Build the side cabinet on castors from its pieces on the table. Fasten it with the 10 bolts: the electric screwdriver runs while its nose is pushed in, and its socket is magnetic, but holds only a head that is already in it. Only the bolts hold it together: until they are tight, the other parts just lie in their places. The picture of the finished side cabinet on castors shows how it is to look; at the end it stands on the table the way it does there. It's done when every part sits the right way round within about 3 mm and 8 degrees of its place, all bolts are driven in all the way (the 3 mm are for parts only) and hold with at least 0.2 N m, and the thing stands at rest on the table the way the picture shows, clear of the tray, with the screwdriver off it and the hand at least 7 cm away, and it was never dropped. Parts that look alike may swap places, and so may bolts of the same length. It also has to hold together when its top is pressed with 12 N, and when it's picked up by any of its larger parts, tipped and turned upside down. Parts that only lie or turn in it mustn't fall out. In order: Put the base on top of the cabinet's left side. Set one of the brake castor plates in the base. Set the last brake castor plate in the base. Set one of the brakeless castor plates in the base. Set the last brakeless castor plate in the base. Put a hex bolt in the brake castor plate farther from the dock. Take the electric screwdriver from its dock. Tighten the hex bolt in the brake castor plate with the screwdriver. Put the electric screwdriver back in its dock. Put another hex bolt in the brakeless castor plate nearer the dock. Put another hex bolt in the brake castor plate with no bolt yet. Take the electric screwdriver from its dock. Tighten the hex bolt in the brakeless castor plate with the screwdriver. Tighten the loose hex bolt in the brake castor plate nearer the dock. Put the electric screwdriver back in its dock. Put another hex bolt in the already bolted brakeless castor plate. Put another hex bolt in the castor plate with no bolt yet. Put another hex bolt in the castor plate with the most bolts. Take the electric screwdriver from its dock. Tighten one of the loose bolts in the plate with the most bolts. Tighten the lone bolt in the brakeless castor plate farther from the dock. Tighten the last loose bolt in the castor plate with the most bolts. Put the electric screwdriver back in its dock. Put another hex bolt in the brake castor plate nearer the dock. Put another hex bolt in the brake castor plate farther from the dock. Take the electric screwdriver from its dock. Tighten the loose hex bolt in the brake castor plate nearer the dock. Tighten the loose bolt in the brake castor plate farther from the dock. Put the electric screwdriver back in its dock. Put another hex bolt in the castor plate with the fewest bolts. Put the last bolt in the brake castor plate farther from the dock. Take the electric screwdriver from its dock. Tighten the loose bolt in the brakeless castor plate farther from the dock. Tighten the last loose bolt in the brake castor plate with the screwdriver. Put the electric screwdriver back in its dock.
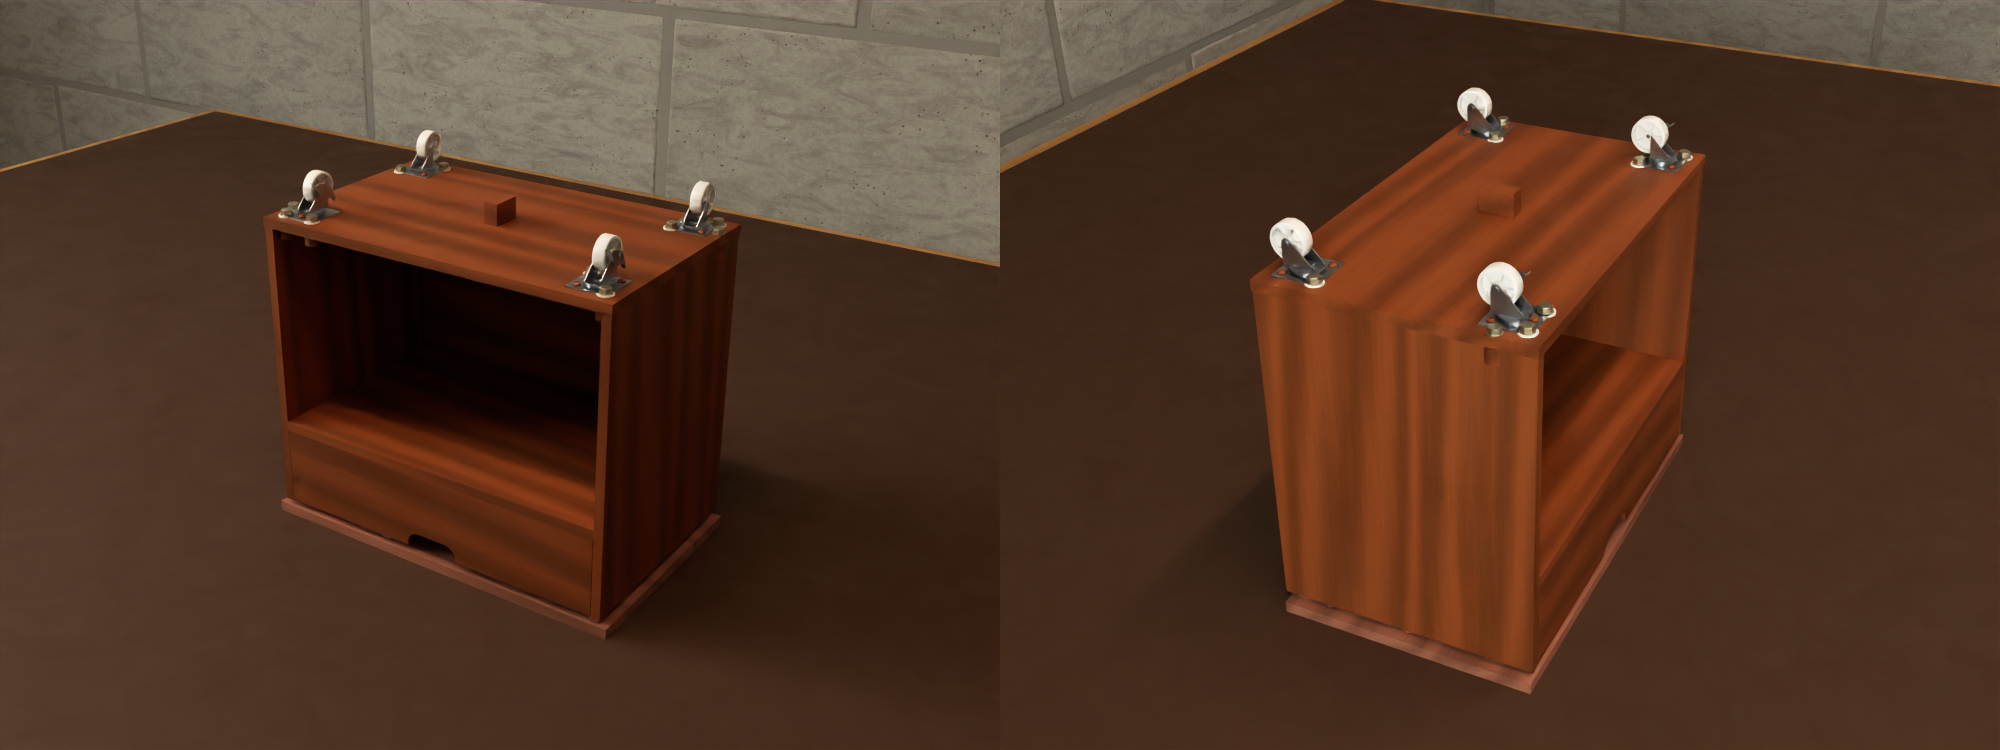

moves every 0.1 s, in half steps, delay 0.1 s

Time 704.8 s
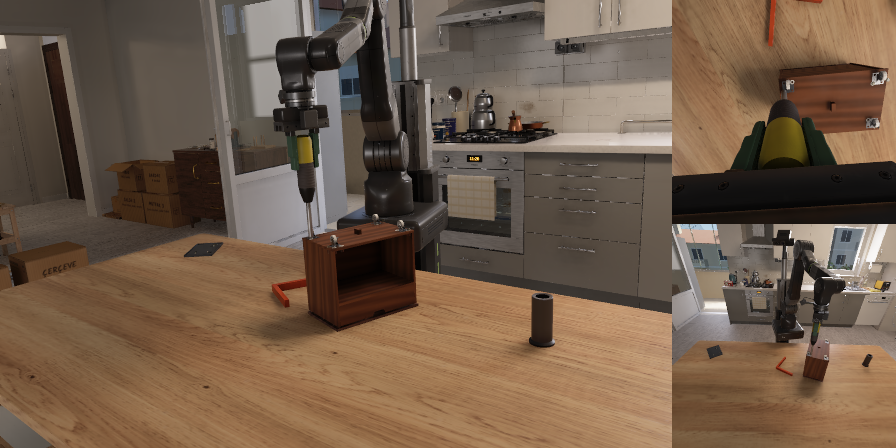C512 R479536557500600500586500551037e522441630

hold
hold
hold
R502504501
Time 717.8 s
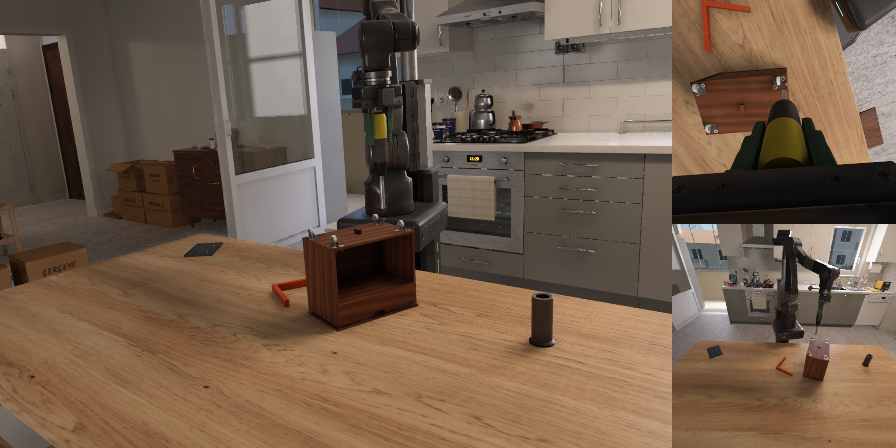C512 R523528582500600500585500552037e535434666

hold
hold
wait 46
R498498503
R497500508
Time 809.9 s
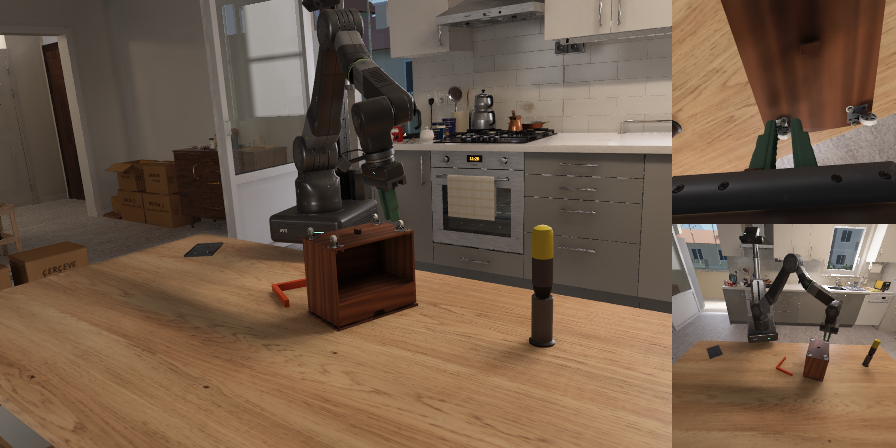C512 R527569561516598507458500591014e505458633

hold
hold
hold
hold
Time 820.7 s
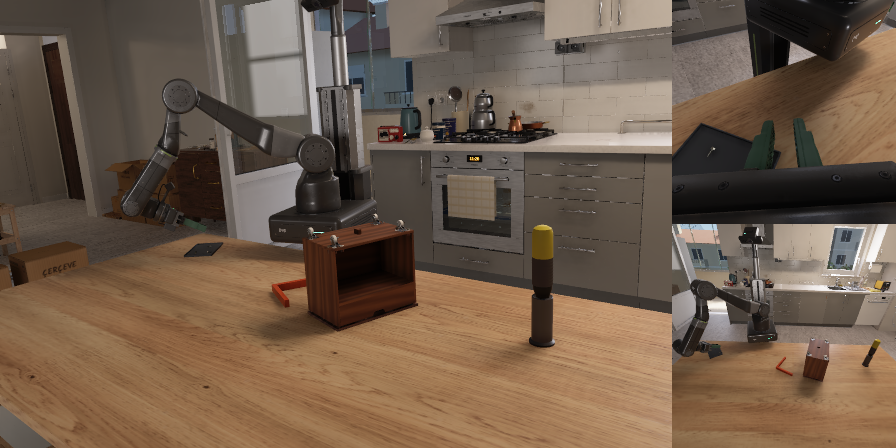C512 R386599702586548518528487405020e387491680

R480552535518524493500
R494548524515518494500
R502542514511512496500
R505532506504508498500
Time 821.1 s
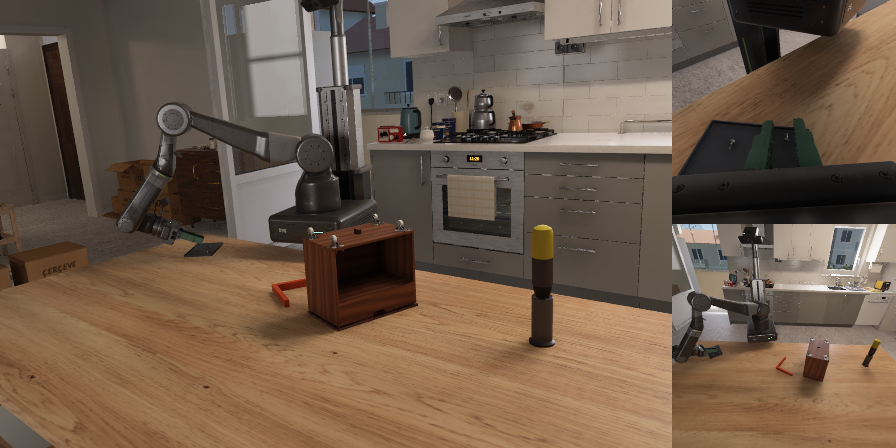C512 R382610709590542509511498401020e379508689

R508522503
R507510501500500500500
hold
hold
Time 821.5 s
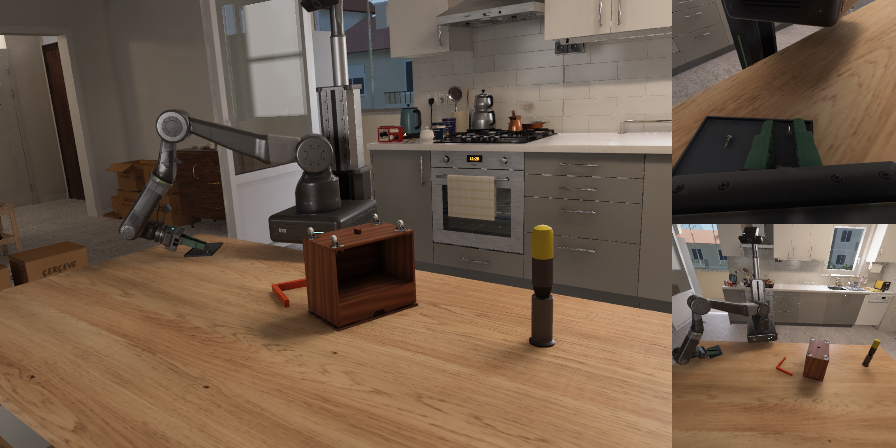C512 R383614710591541508509499400020e377513691

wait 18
R502500501502500501492
R506502499502498501500
R514504495500496500500
R516506495500496500500
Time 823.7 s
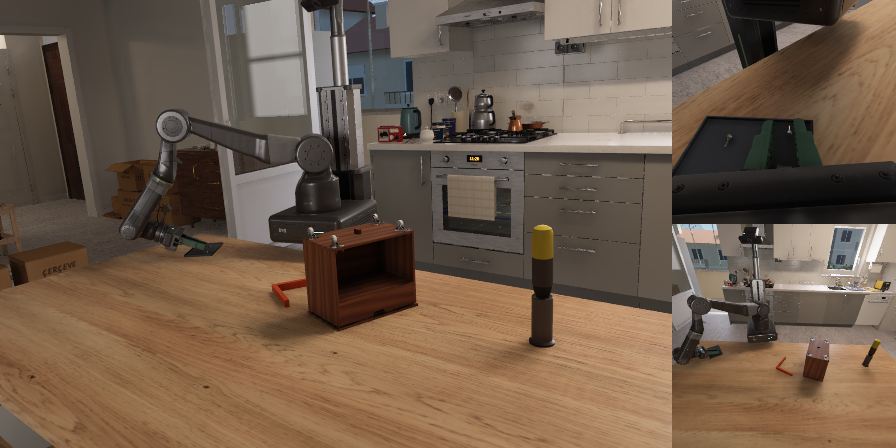C512 R384615710591541508509500400020e377513690

R512508497500496500500
R508508499
R504506501
R502504501
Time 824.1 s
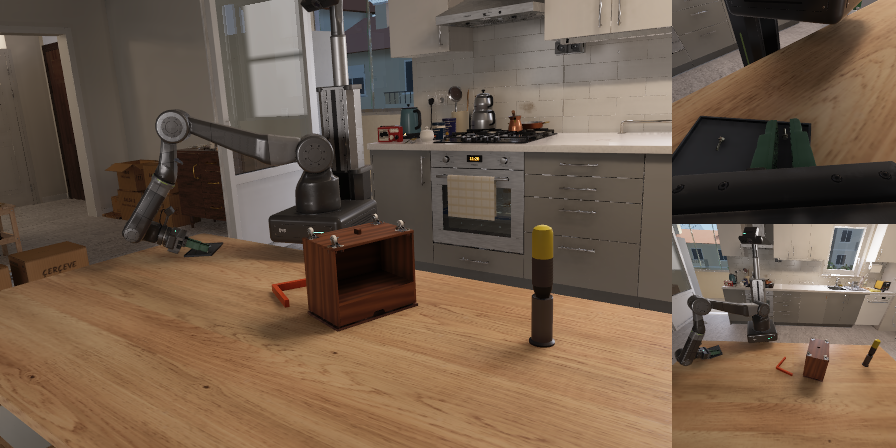C512 R386616709591541511512500401012e377513689

R503504500
R503502500
R503502500
R502502501
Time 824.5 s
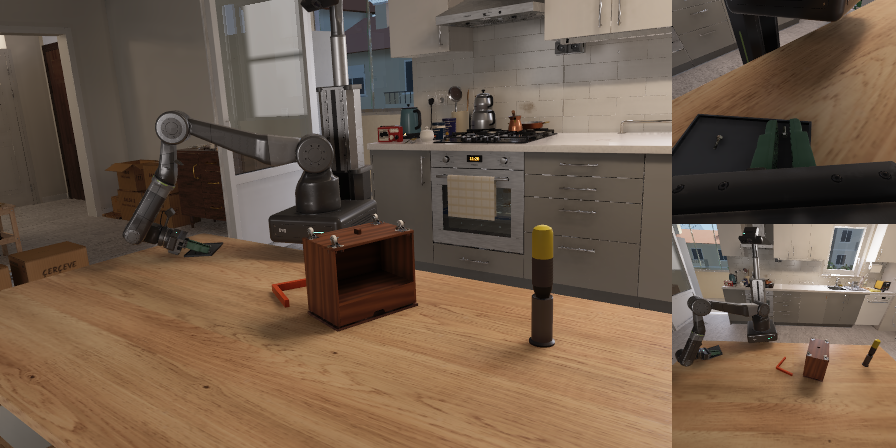C512 R386617709591541511512500401012e377514689

R502502501
hold
hold
hold
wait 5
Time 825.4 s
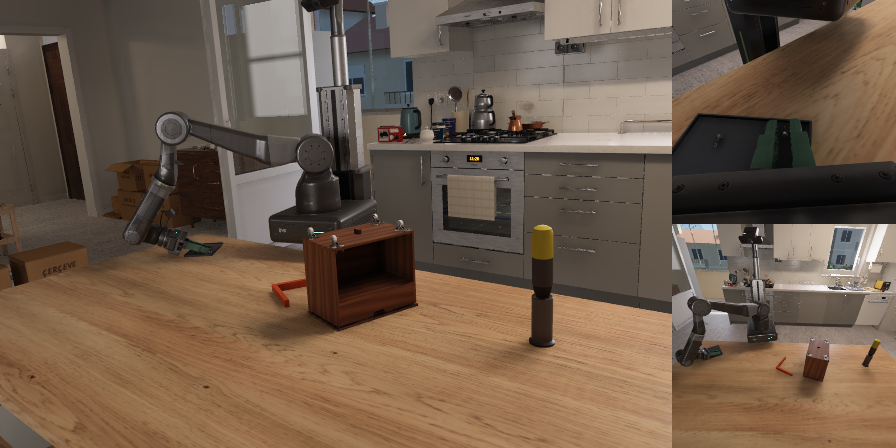C512 R386618709591541511512500401012e377514689

R501500498499500502496
hold
hold
hold
R502500501500500500495
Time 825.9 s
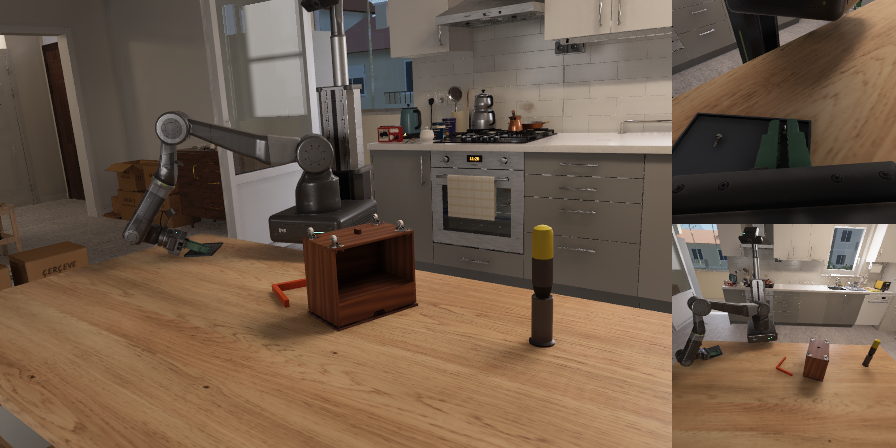C512 R386618709591541511512499401006e377514689

hold
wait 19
R503498500
R504482498503500502500
R505462494506500505500
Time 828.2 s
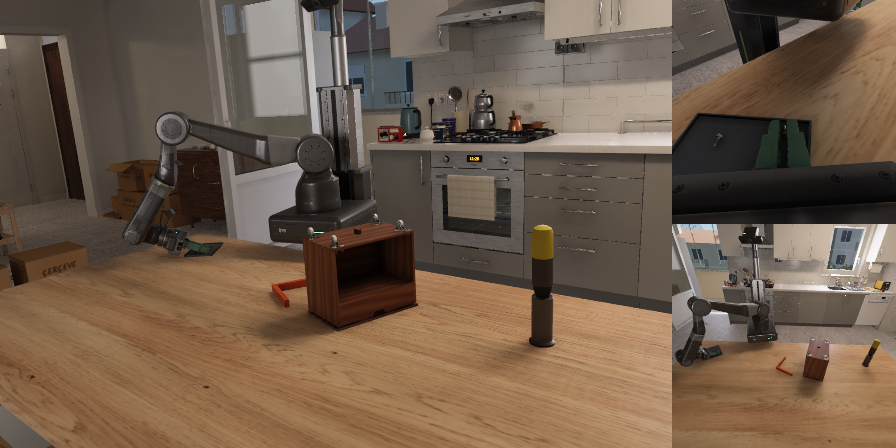C512 R386618709591541511512499401006e377514689

R513444483514498508500
R525432468524494511500
R534430453531494516500
R541434441530496520500
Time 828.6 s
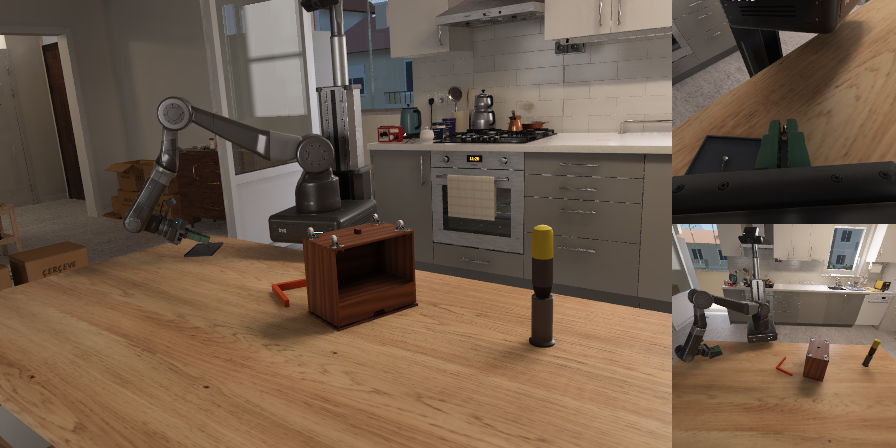C512 R389607705588545517514511402006e382501683

R547442433528496522500
R550448430528498522500
R549454427527498524500
R549458427524498524500
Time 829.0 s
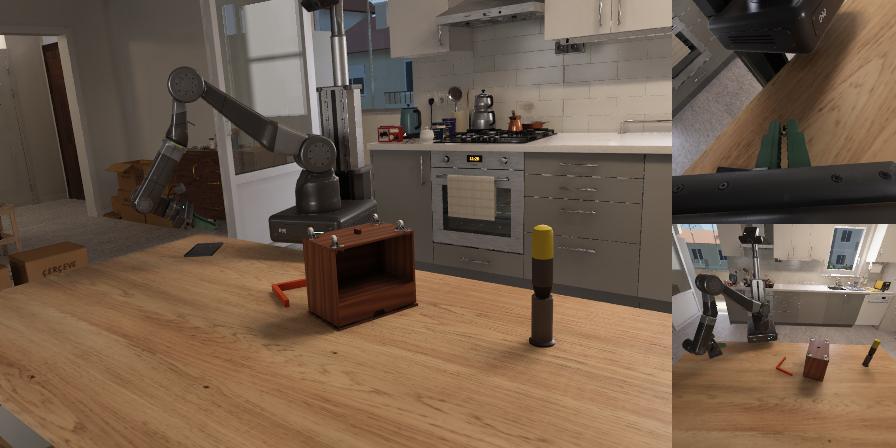C512 R398594691579553531512536407006e396482669

R550462425524500524500
R552464424523502526500
R553466422519502528500
R553468422516502528500
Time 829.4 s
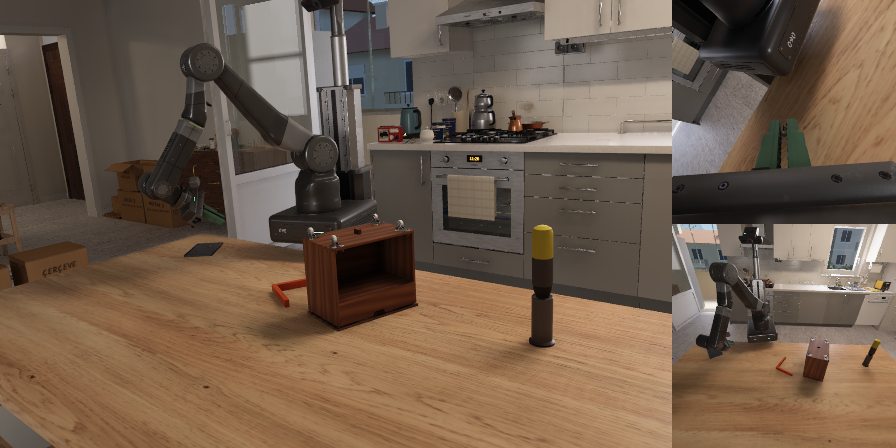C512 R409585674568560542504554416006e412469655

R553470422516502528500
R551472421516504528500
R553474419514504528500
R554476418511504529500
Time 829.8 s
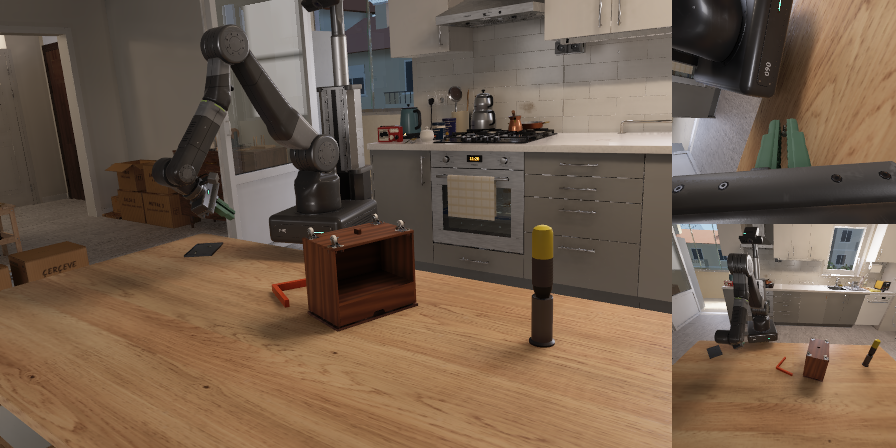C512 R421579656554567550490564424006e431460646

R552476416508506529500
R552474416508506529500
R552476416506506528500
R552478416504508528500
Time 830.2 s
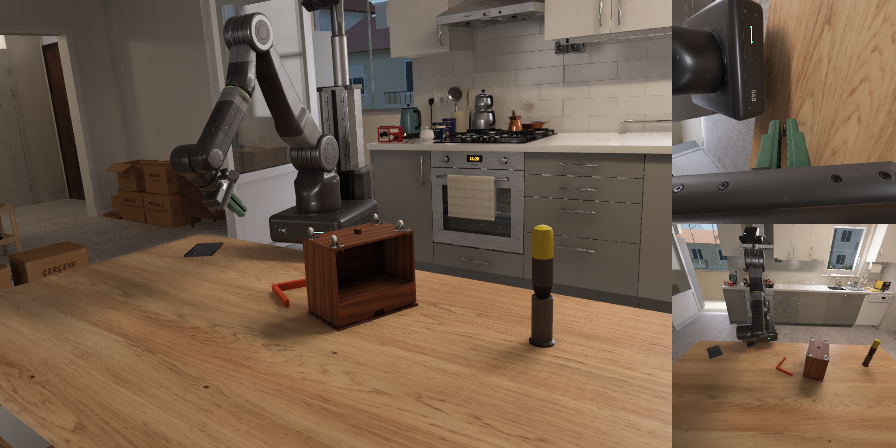C512 R432574637540574554473566430006e448455641

R551478415504508528500
R552478414502508527500
R553480415499510527500
R552482416498510526500
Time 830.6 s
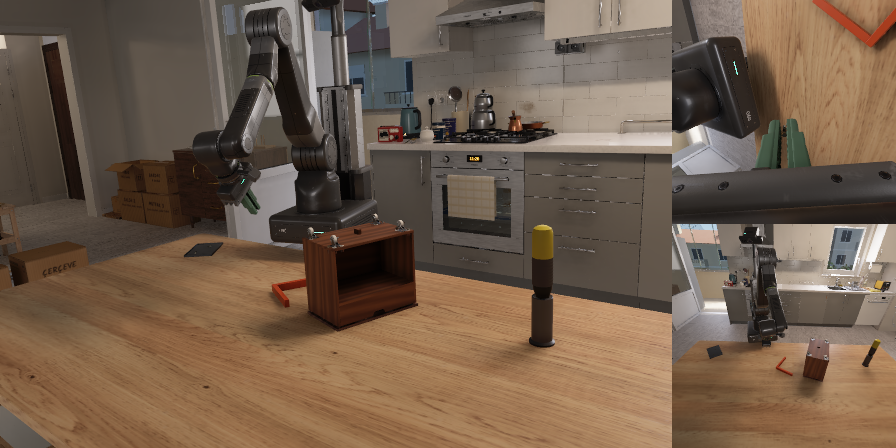C512 R444569618527579554455560434006e461454638

R552482416496510525500
R552482416493510525500
R552484414493510525500
R552486414493510522500
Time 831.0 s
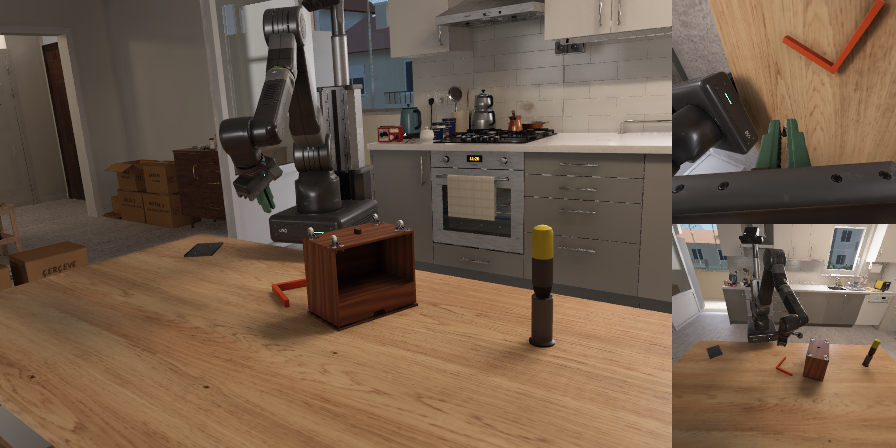C512 R456565599514585551439548437006e472454634

R553488412491512521500
R553486412488512521500
R553488415488512519500
R553490415487512517500
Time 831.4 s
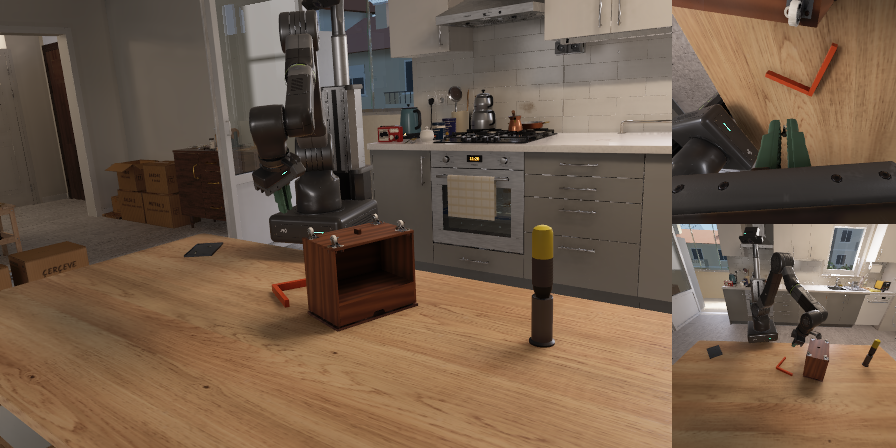C512 R467562578503589545427533440006e481458628

R552492414487512517500
R553494412486514515500
R553498412485514513500
R552500414485514513500
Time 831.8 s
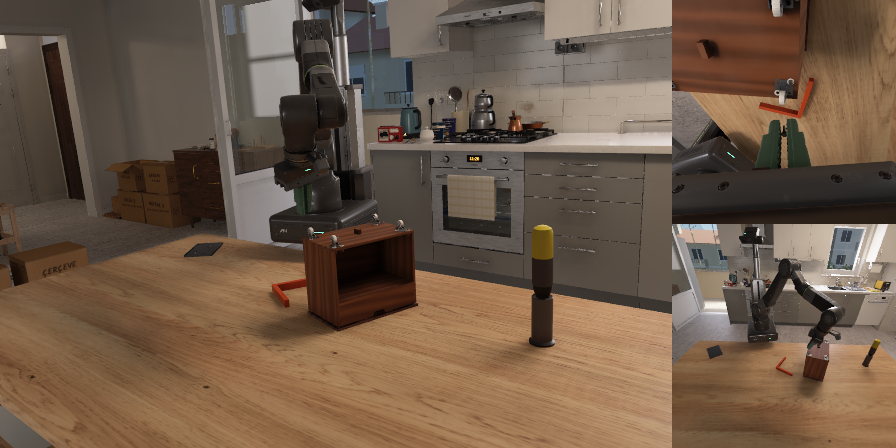C512 R480561558496593536418517446006e489465621

R551504418484514511500
R546510427487512507500
R536518444488510506500
R525524458489508504500
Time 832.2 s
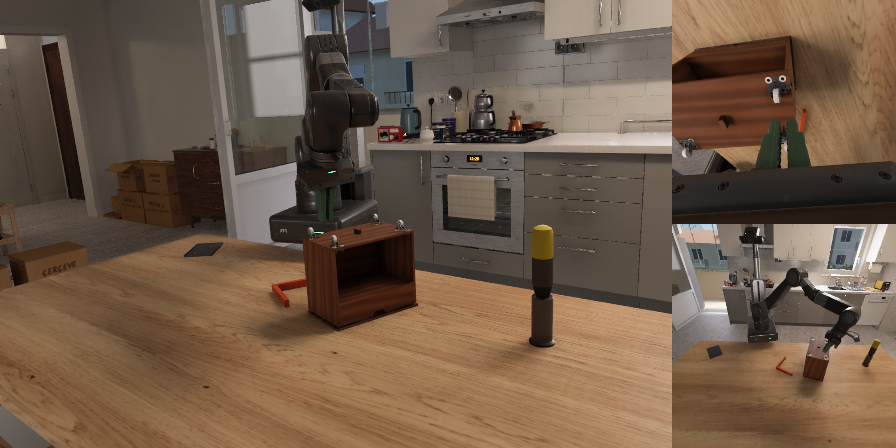C512 R491562540491596527412505453006e496476612

R513524477493504502500
R503522492497502500500
R500512500
R499502504
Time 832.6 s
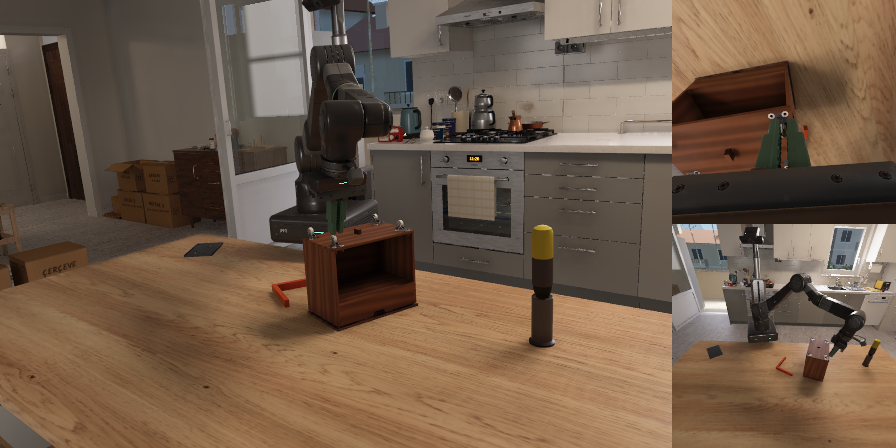C512 R495567533490597523410501457006e498481609

R499498504
hold
hold
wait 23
R498504503
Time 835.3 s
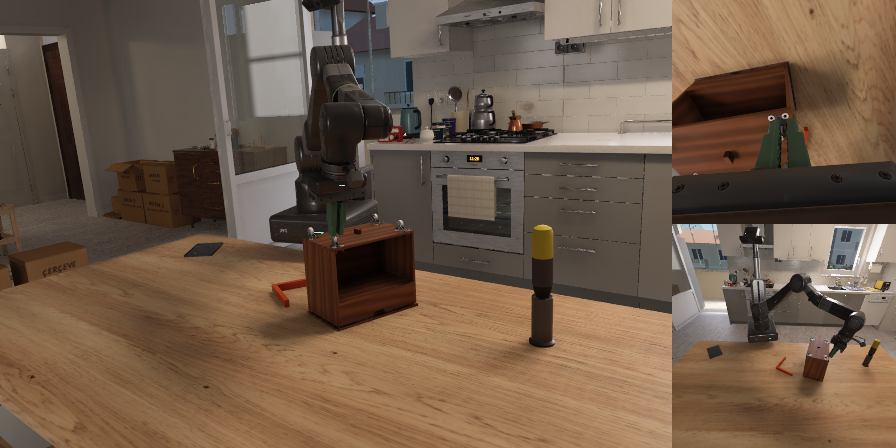C512 R495568534490597523410501457006e498481609

R498508503
R496510505
R496508505
R498508503
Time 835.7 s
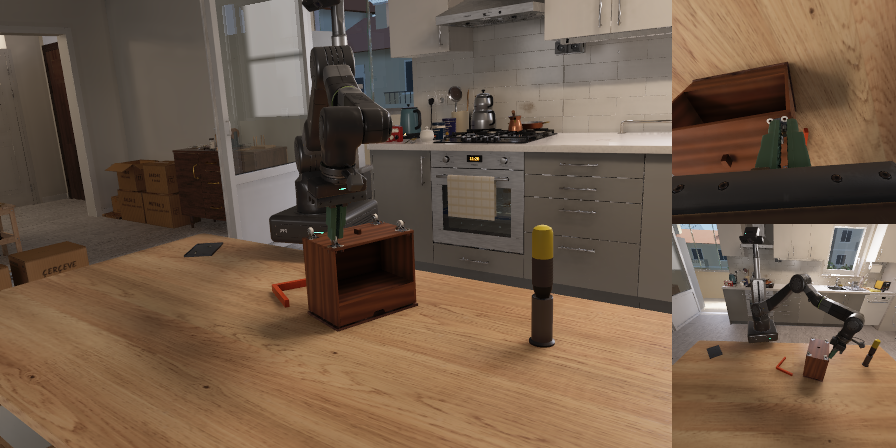C512 R494570534490597523410501457006e498482608

R499510504
R499508504
R500504503
R499502502
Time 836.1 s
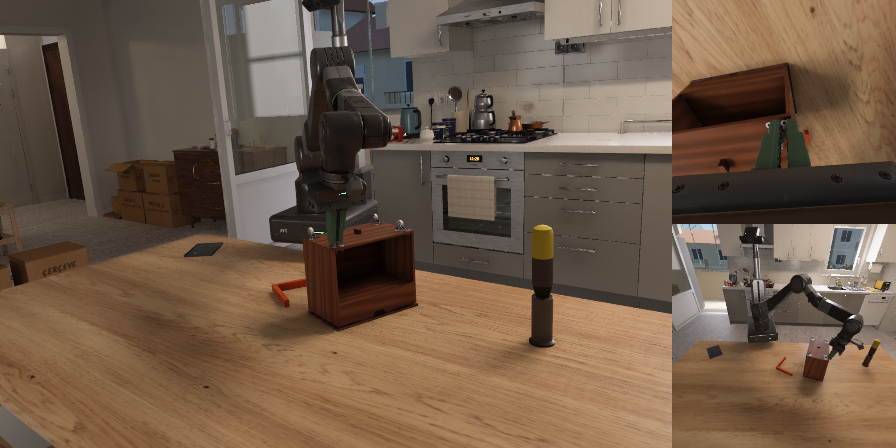C512 R494572534490597523410501457006e498482608

hold
R499500502
R500500503
R500500503
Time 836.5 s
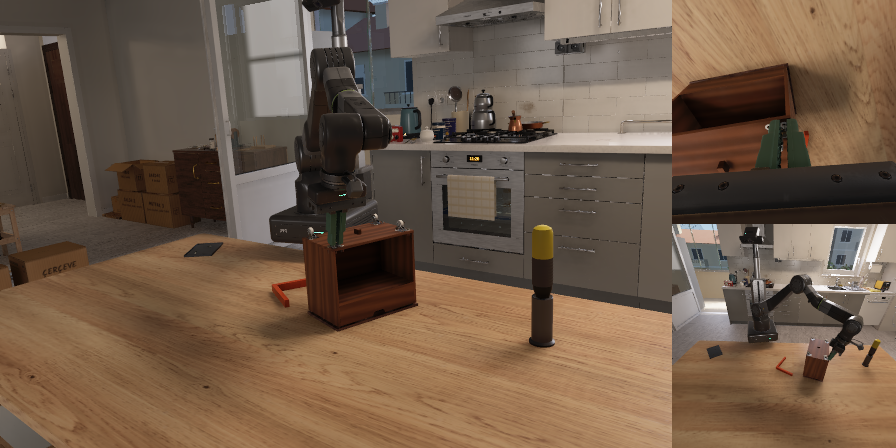C512 R494573534490597523410501457006e498483608

hold
hold
R499500502
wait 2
R499500504
